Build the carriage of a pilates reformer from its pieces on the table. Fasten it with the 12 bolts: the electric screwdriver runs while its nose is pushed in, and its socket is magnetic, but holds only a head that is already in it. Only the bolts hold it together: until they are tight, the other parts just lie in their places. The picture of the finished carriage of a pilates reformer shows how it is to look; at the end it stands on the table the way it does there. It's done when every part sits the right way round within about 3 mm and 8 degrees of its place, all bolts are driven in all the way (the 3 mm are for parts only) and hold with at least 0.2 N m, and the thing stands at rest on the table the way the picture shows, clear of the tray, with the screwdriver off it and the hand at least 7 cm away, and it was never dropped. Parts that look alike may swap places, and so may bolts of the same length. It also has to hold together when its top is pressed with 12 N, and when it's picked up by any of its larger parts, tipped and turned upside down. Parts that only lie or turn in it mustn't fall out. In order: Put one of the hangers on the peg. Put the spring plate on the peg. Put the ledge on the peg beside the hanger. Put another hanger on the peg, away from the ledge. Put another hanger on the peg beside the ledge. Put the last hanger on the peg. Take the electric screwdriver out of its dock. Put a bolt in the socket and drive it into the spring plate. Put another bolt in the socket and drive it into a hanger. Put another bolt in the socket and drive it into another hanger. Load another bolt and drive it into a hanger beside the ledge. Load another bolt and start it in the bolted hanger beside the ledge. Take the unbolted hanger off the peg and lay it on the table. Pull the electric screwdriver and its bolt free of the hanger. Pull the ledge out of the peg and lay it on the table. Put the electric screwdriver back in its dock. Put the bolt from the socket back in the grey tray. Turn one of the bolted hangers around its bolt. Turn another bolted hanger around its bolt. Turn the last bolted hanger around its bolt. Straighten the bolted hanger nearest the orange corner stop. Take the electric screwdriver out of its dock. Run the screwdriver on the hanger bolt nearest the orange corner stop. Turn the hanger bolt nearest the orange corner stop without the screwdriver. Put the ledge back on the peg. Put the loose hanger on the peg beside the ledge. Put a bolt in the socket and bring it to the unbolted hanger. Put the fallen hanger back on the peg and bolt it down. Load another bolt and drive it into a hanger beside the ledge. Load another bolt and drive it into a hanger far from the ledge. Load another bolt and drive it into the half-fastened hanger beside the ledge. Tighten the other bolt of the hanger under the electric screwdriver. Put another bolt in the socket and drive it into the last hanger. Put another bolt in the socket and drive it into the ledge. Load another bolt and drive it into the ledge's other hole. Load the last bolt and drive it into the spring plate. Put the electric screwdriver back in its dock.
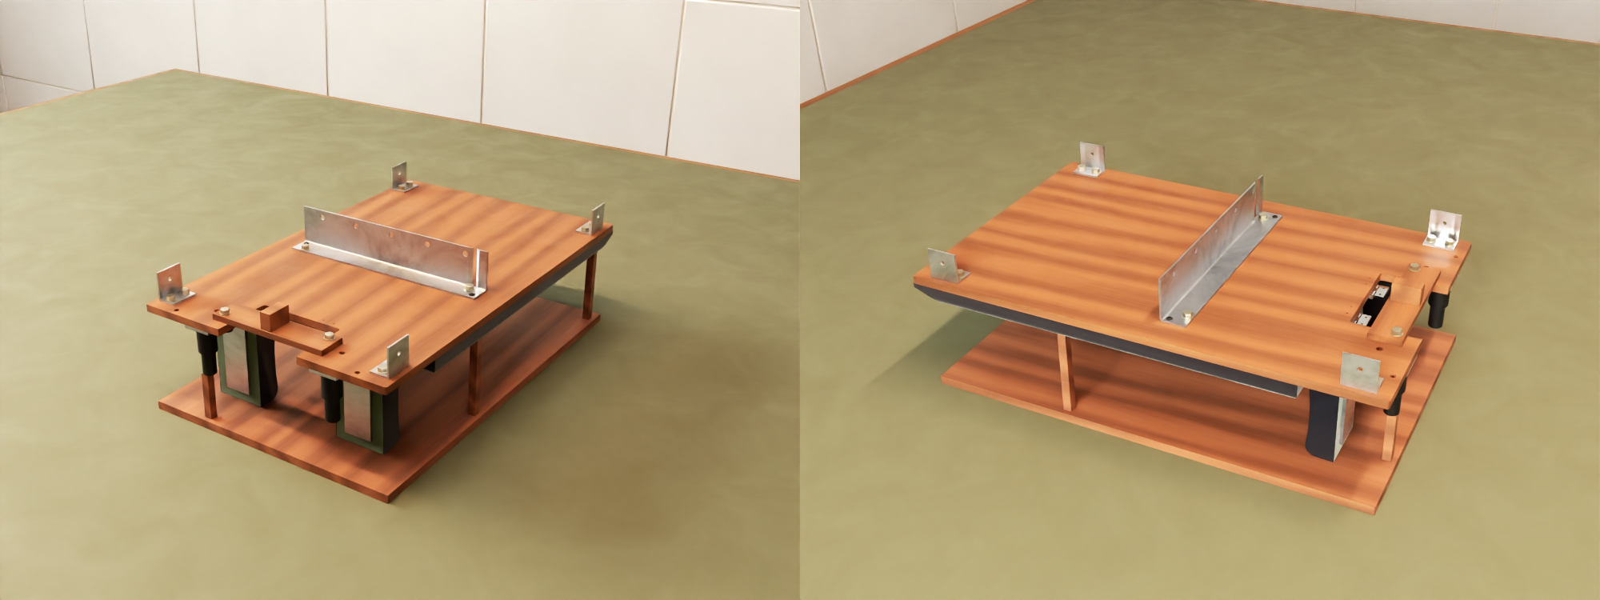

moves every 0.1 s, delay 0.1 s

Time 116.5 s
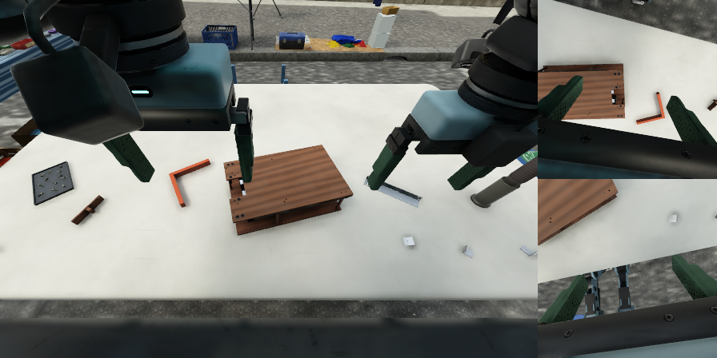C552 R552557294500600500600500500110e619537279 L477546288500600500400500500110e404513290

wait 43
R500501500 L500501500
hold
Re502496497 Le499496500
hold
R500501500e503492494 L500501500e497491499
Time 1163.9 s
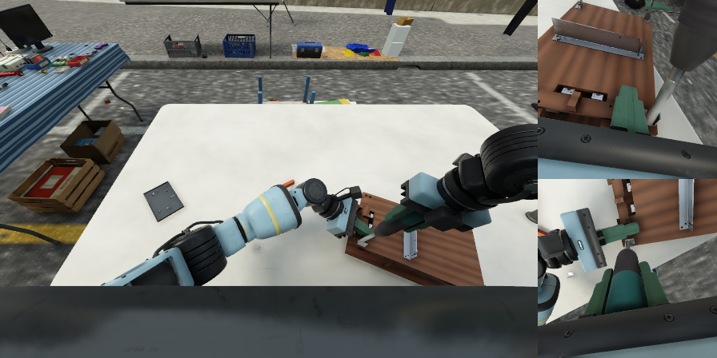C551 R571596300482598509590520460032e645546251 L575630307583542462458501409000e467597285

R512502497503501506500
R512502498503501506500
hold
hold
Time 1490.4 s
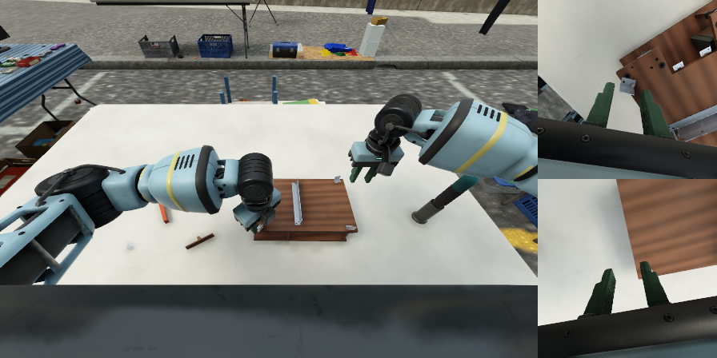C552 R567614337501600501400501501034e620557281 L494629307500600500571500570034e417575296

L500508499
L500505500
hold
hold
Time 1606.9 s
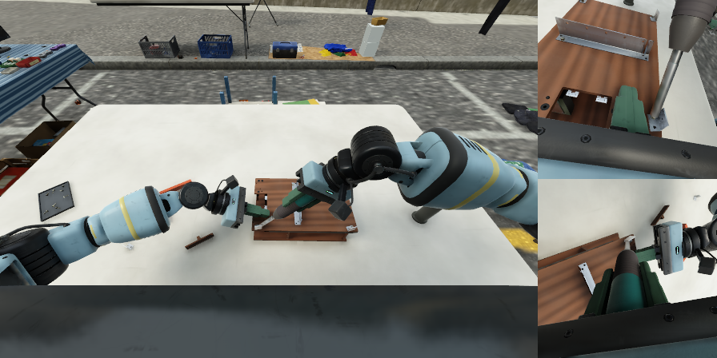C552 R513603309444583502417444500032e616566282 L499632318589546501500502400000e390591273

hold
hold
hold
R498501501
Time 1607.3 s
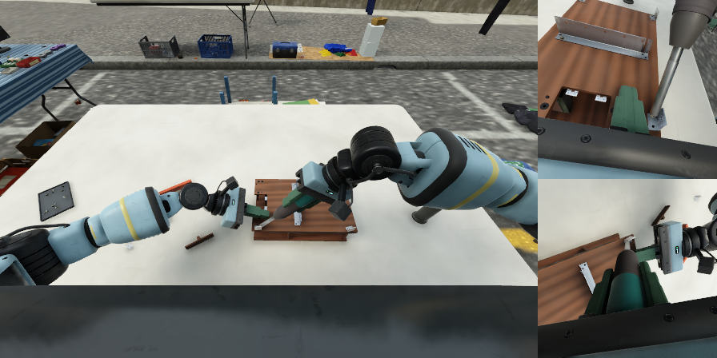C552 R513604309445583502417445500032e616566282 L499633318588547500500502400000e390591273

hold
hold
hold
hold
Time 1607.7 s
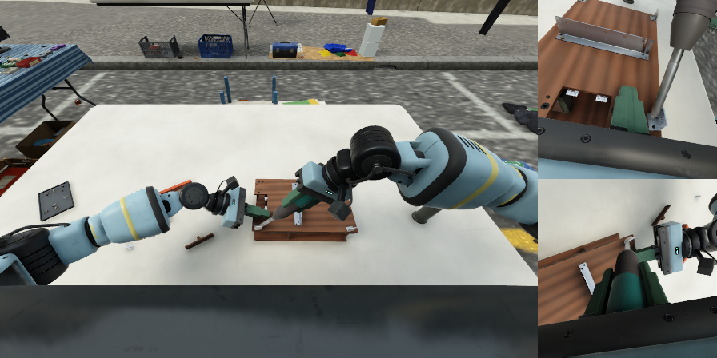C552 R513604308445584502416445500032e616566282 L499633318588547501500502400000e390591273

hold
hold
hold
hold
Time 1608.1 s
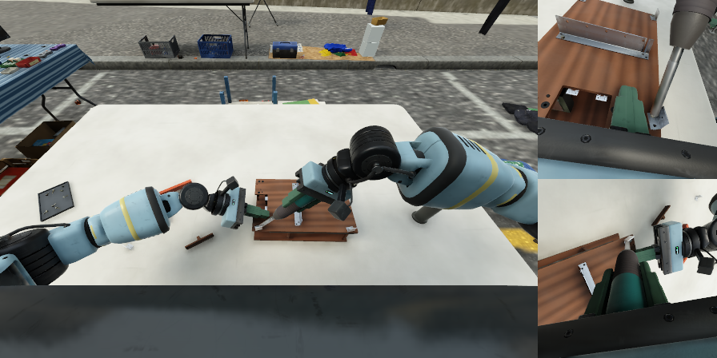C552 R513604308445584502416445500032e615566282 L499633318588547501500502400000e390591273

hold
hold
hold
hold
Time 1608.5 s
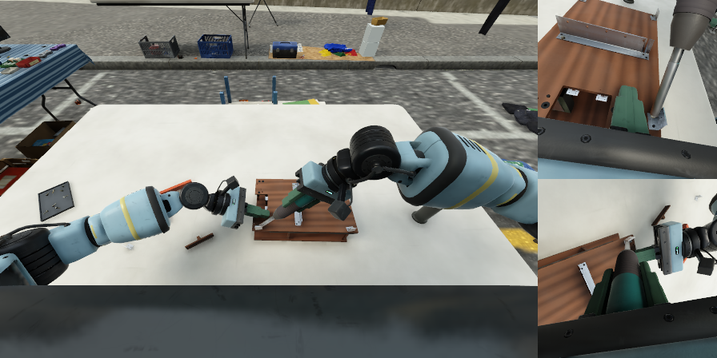C552 R513603309445583502417445500032e616566282 L499632318589546501500502400000e390591273

hold
hold
hold
hold
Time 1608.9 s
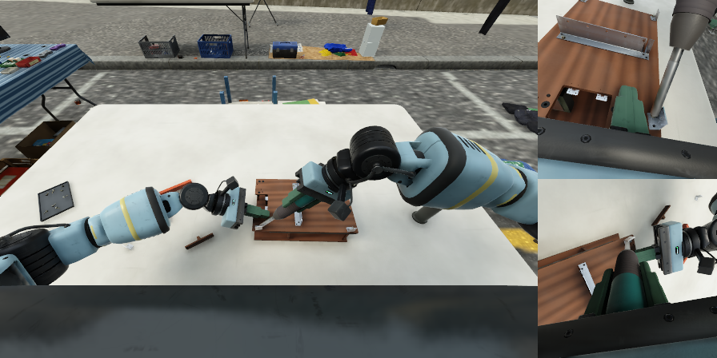C552 R513603308445583502417445500032e616566282 L499632318589546501500502400000e390591273

hold
hold
hold
hold
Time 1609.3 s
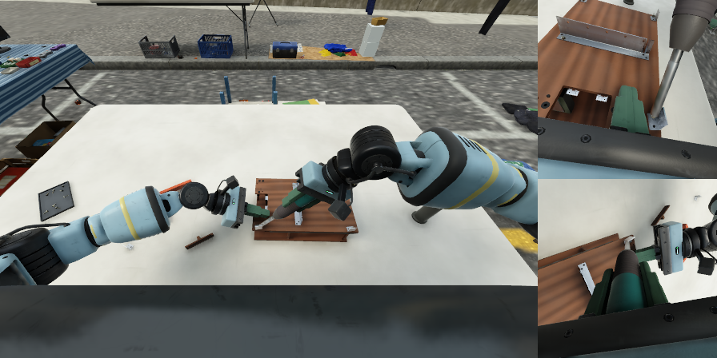C552 R513603309445583502417444500032e616566282 L499632318589546501500502400000e390591273

hold
hold
hold
hold
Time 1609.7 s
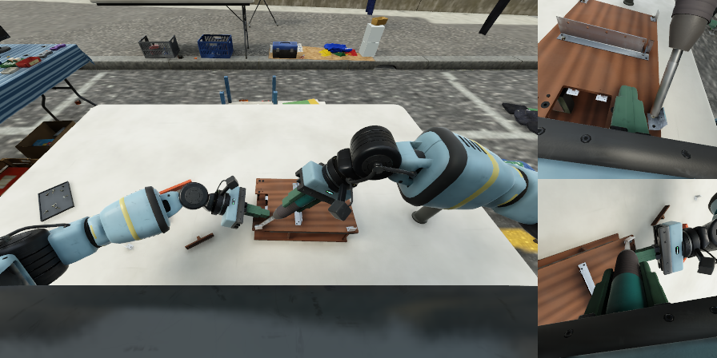C552 R513603308445583502417445500032e616566282 L499632318589546501500502400000e390591273

hold
hold
hold
hold
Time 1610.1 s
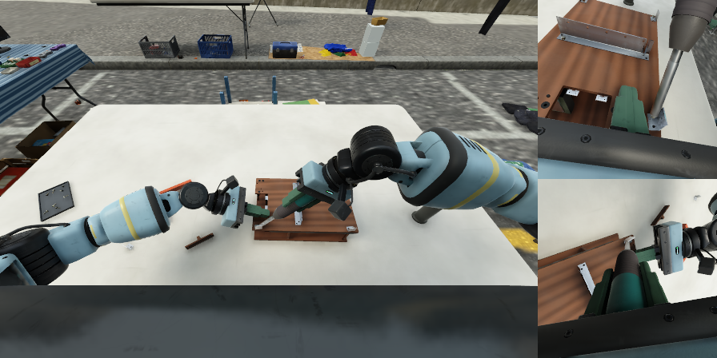C552 R513603309444583502417444500032e616566282 L499632318589546501500502400000e390591273

hold
hold
hold
hold
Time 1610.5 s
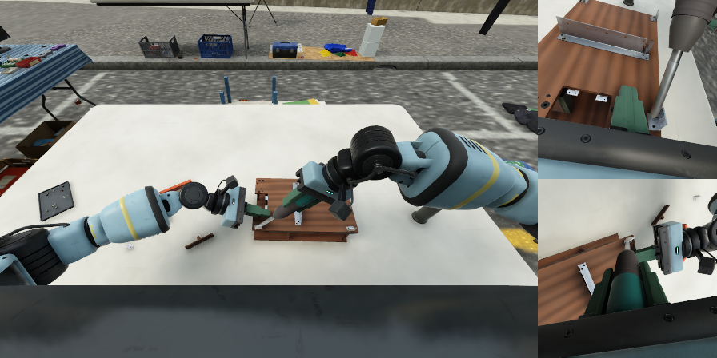C552 R513603309444583502417444500032e616566282 L499632318589546501500502400000e390591273

hold
hold
hold
hold
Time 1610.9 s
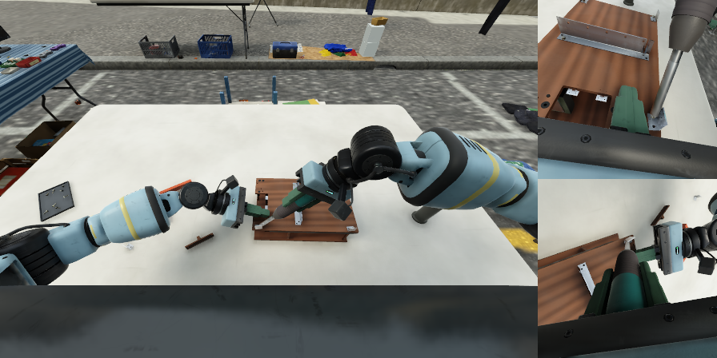C552 R513603309444583502417444500032e616566282 L499632318589546501500502400000e390591273

hold
R498502501499500499500
R496500501499500498500
R494500501499500496500
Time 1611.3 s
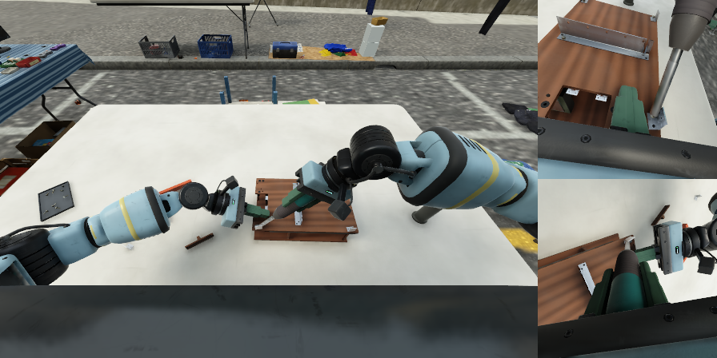C552 R513603308446584502416446500032e615566283 L499632318589546501500502400000e390591273

R494499501500499495500
R495500501500499496500
hold
hold
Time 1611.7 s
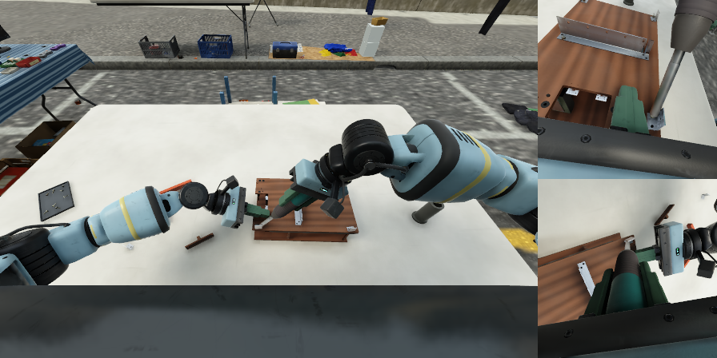C552 R511602308450587502413450500032e612564286 L499632318589546501500502400000e390591273

R499502501499500500500
hold
hold
hold
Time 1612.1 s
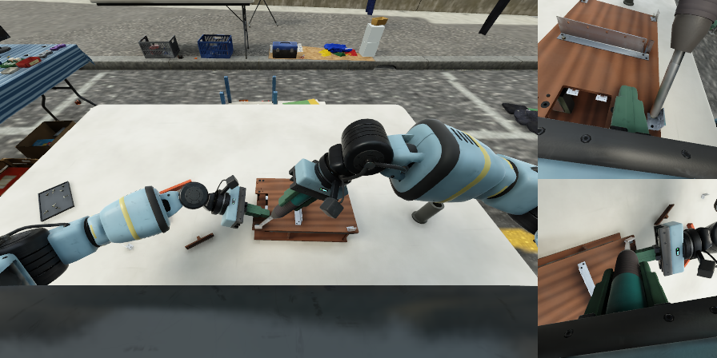C552 R511602308450587502413450500032e612564286 L499632318589546501500502400000e390591273

hold
hold
hold
hold
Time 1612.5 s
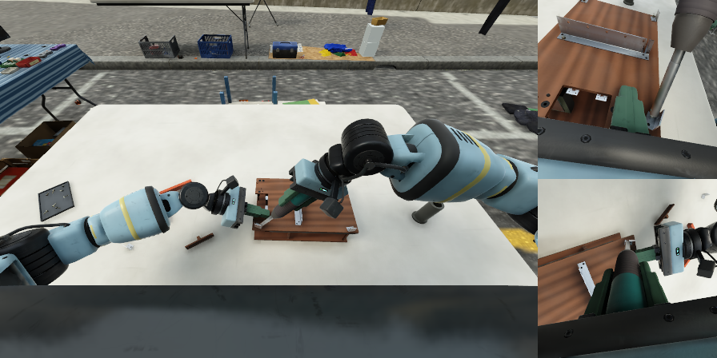C552 R511602308450587502413450500032e612564286 L499632318589546501500502400000e390591273

hold
hold
hold
R497502501499500499500
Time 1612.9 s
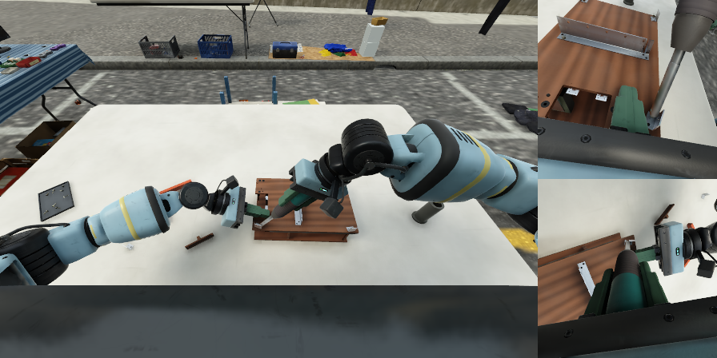C552 R511602309450587502413450500032e612564286 L499632318589546501500502400000e390591273

R495501501499500497500
R494499501499499495500
R494498501499499495500
R495498502500500496500
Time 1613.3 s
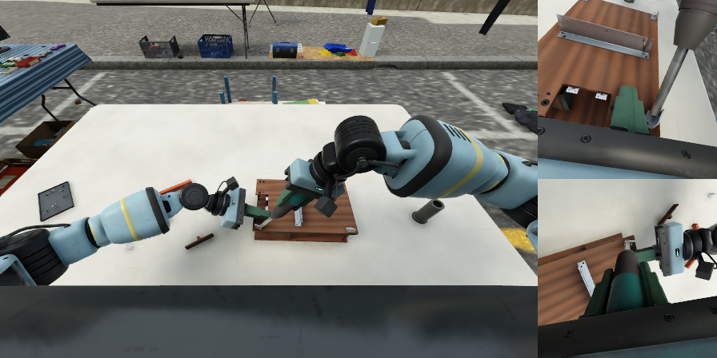C552 R509601308455590501410455500032e608563289 L499633318588547500500501400000e390591273

R498499502
L498514498
hold
hold
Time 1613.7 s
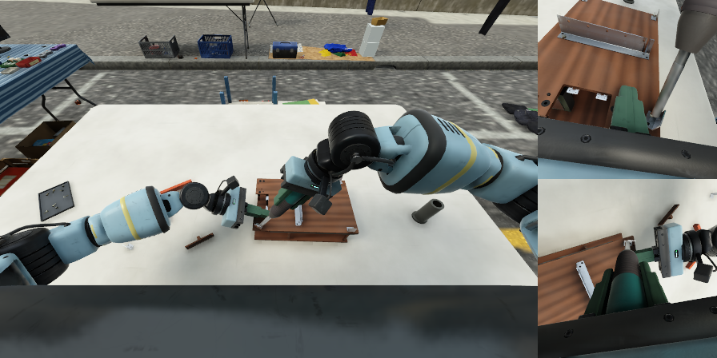C552 R509600308457590502410457500032e607562290 L499632318588547501500502400000e390591273

hold
R499503502500500498500
R497501502500500496500
R495500502500500494500e487491510
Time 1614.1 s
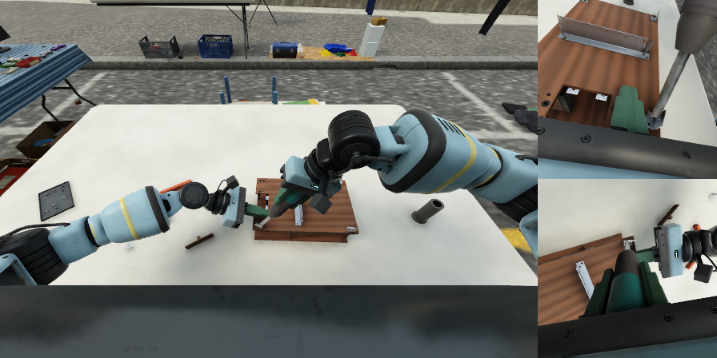C552 R508600308458591501409458500032e606561291 L499632318589546501500502400000e390591273

R494500502500500493500
R495498502500500494500
R497501502
hold
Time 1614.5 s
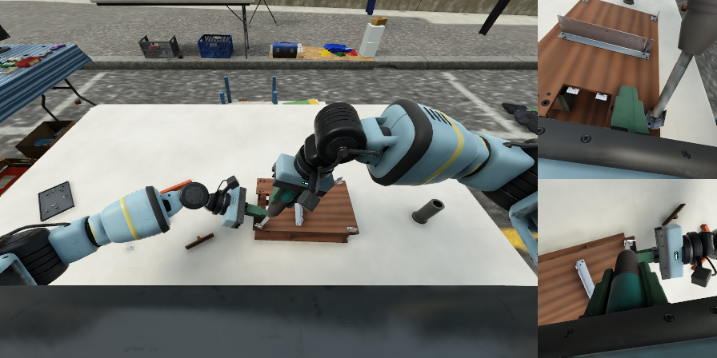C552 R506599308465594501406465500032e601558295 L499632318589546501500502400000e390591273

hold
hold
hold
R499503502500501498500
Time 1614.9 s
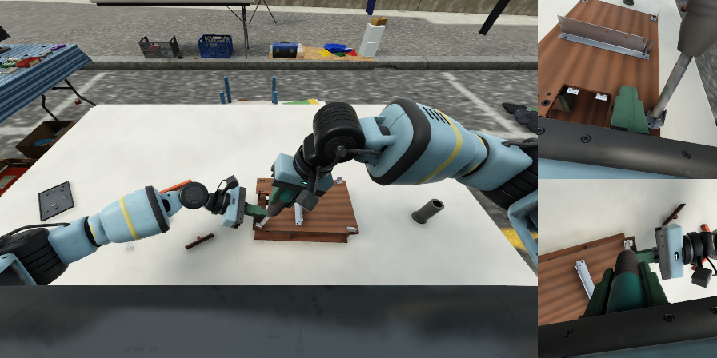C552 R506599308464593501407464500032e601558295 L499632318589546501500502400000e390591273

R496501502500501495500
R494501502500500493500
R493501502500500492500
R494501502500500493500
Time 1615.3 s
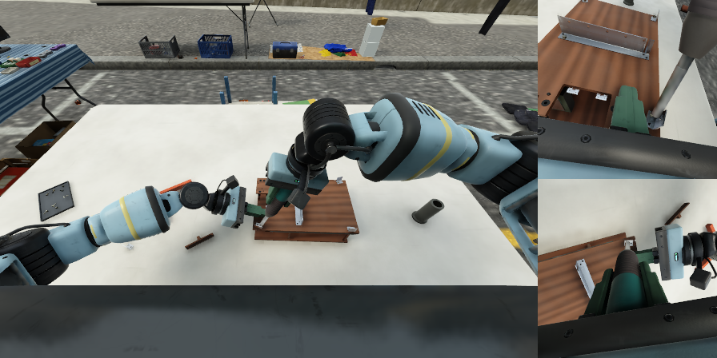C552 R503598308473596501404473500032e595556298 L499632318589546501500502400000e390591273

hold
hold
R501503502
hold
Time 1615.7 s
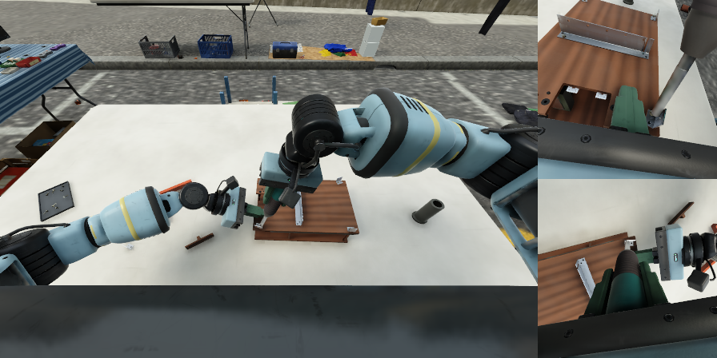C552 R503598308474597501403474500032e593555299 L499632318589546501500502400000e390591273

hold
R499502502500500498500
R496502502500500496500
R494501502500500494500
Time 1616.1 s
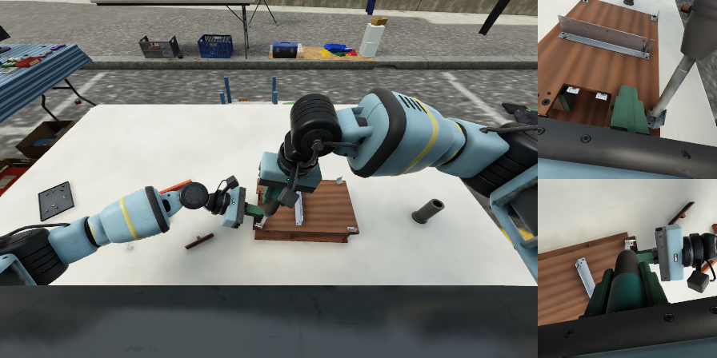C552 R502598308477597501403477500032e591554300 L499632318589546501500502400000e390591273

R492501502500500493500
R493501502500500493500
R496501502
hold
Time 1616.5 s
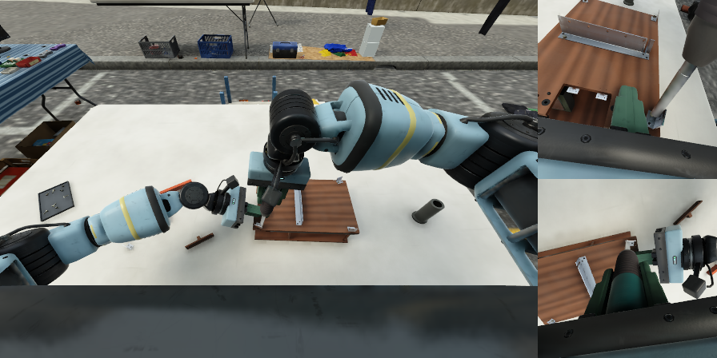C552 R499597309485599501401485500032e584552302 L499632318589546501500502400000e390591273

hold
hold
hold
R499502502500500499500
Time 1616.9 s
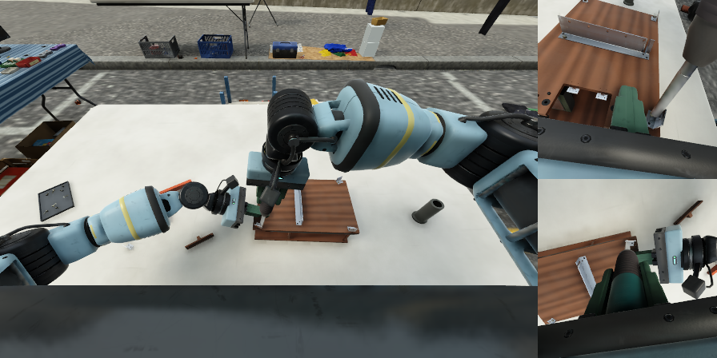C552 R499597309485599501401485500032e584552302 L499632318589546501500502400000e390591273

R496502502500500497500
R493501502500500494500
R492501502500500493500
R492501502500500494500
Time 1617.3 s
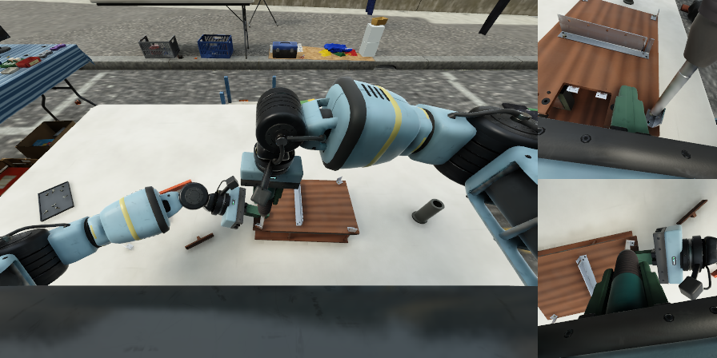C552 R497597309493600501400493500032e578550304 L499632318589546501500502400000e390591273

R495500501500500496500
hold
hold
hold
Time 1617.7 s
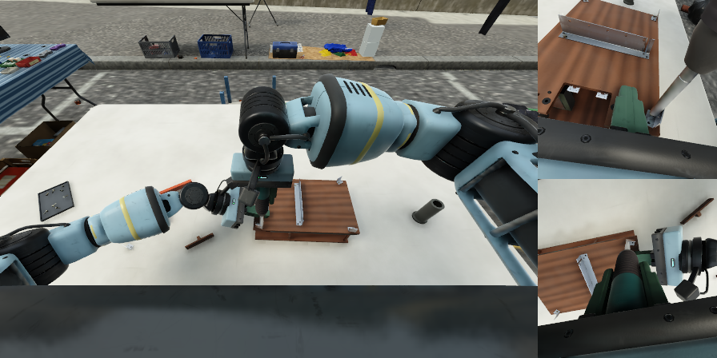C552 R496597309496600501400496500032e575549304 L499632318589546501500502400000e390591273

hold
hold
hold
hold
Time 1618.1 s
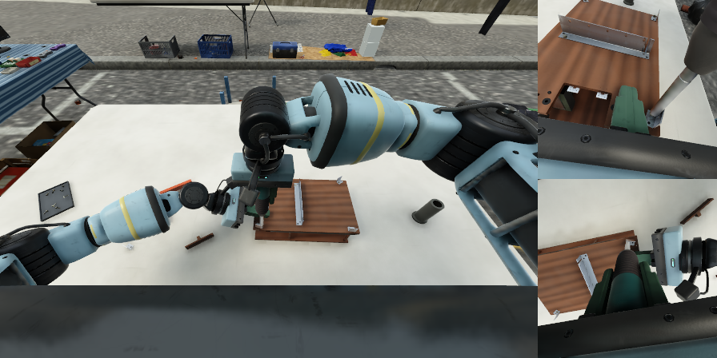C552 R496597309496600501400496500032e575549304 L499632318589546501500502400000e390591273

hold
hold
hold
hold
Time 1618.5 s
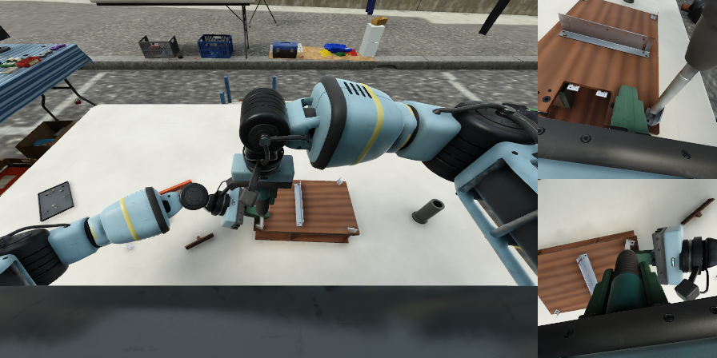C552 R496597309496600501400496500032e575549304 L499633318588547500500502400000e390591273

hold
hold
hold
hold
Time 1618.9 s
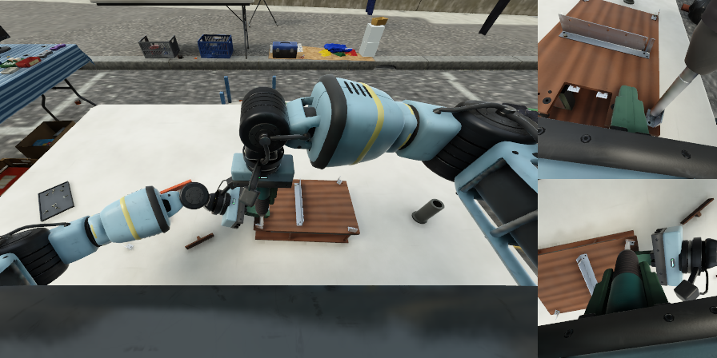C552 R496597309496600501400496500032e575549304 L499633318588547501500502400000e390591273

hold
hold
hold
hold
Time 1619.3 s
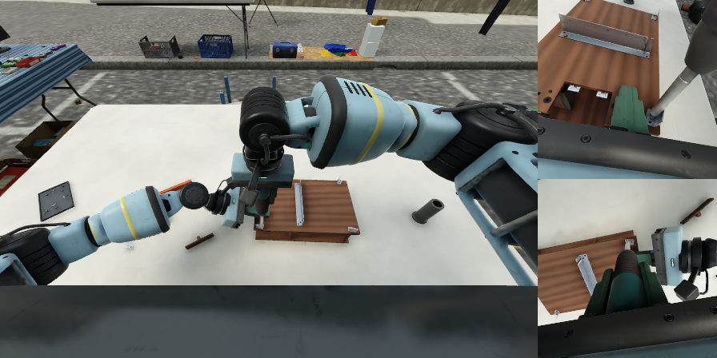C552 R496597309496600501400496500032e575549304 L499632318589546501500502400000e390591273

hold
hold
hold
hold
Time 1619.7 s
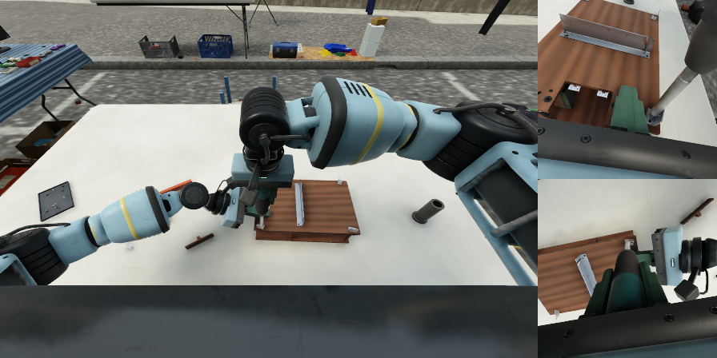C552 R496597309496600501400496500032e575549304 L499632318588547501500502400000e390591273

hold
hold
hold
hold
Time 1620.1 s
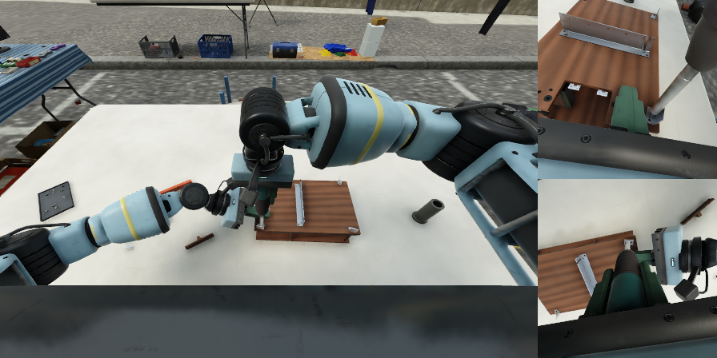C552 R496597309496600501400496500032e575549304 L499633318588547501500502400000e390591273

hold
hold
hold
hold
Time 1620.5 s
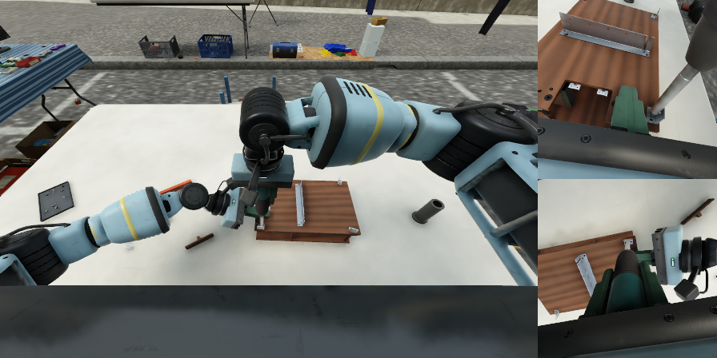C552 R496597309496600501400496500032e575549304 L499633318588547501500502400000e390591273

hold
hold
hold
hold
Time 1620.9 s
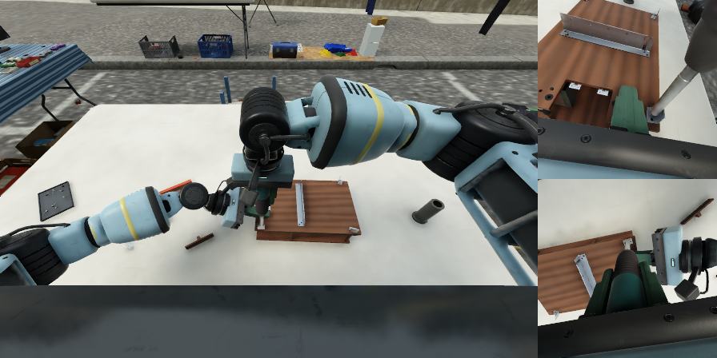C552 R496597309496600501400496500032e575549304 L499633318589546501500502400000e390591272

hold
R500499501
hold
hold
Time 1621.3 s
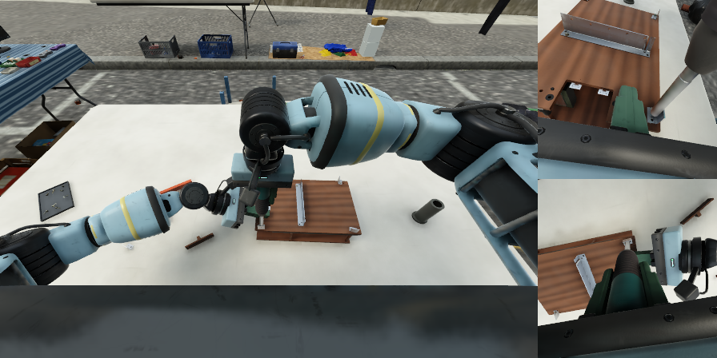C552 R496597309496600501400496500032e575549304 L499632318588547501500502400000e390591273

hold
hold
hold
hold
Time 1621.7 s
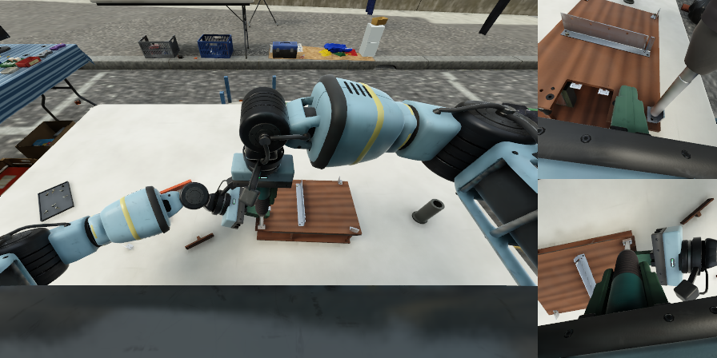C552 R496597308496600501400496500032e575549304 L499633318588547501500502400000e390591273

hold
hold
hold
hold
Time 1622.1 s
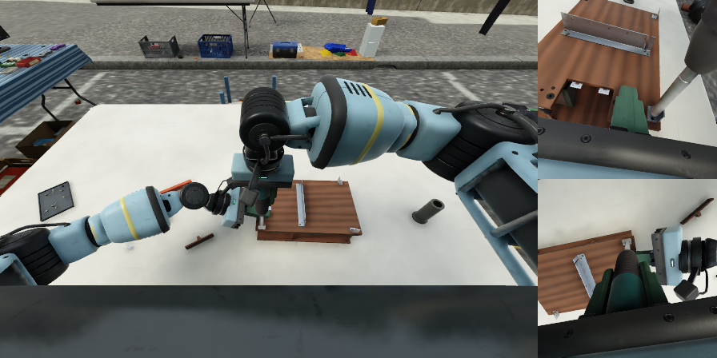C552 R496597308496600501400496500032e575549304 L499632318588547501500502400000e390591273

hold
R500501501500500500500
R500501501
R500499502
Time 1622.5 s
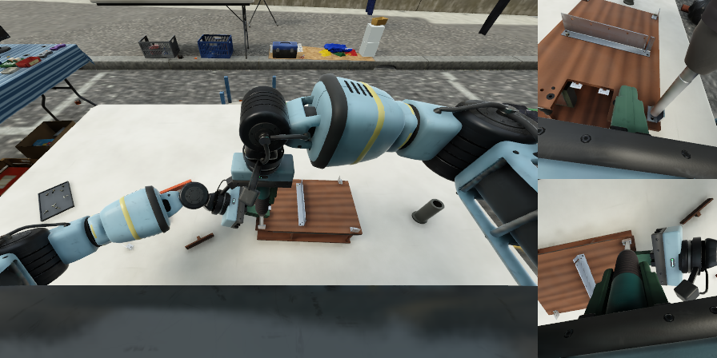C552 R496597309496600502400496500032e575549304 L499632318589546501500502400000e390591273

R500498502
R500496502
R500495501
hold
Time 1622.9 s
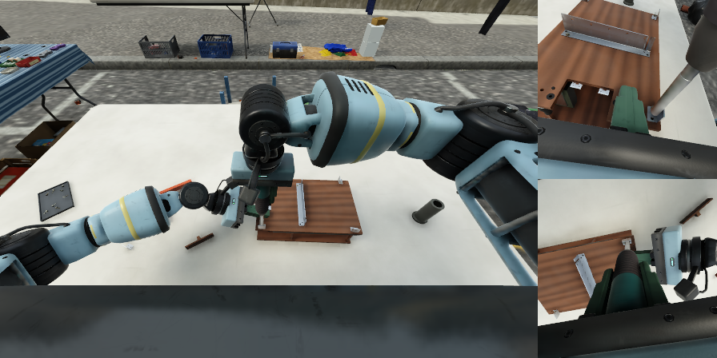C552 R496595308496600501400496500032e575548304 L499632318589546501500502400000e390591273

hold
hold
hold
hold
